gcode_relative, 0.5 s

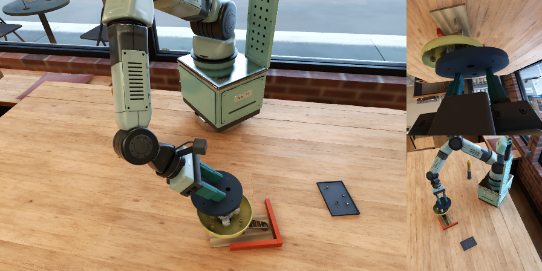R 275 369 158, -63 34 -70, -48 -88 0, 44. Camera 496 680 667, -39 -63 -67, -83 55 -4

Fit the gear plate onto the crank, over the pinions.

G91 G1 X2.5 Y35.0 Z-4.0 A-3.5 B-1.4 C0.0 S34.1
